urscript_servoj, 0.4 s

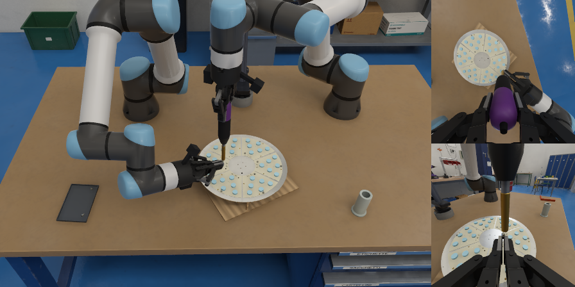R joints -3 29 94 60 37 22, 526 -120 169, -49 83 -27, 86 51 0, 2. L joints 37 26 53 80 90 105, 515 -96 379, 1 0 -100, 93 -38 1, 35. Camera 1305 -138 1034, -71 2 -70, 2 100 0
servoj([-0.0585, 0.4993, 1.6451, 1.0407, 0.6397, 0.3905]) # right
rq_move(250) # right
servoj([0.6528, 0.4527, 0.9310, 1.3971, 1.5728, 1.8374]) # left
rq_move(151) # left

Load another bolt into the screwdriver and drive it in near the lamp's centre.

rq_move(255) # right
servoj([0.6559, 0.4440, 0.9616, 1.4184, 1.5730, 1.8407]) # left
rq_move(180) # left
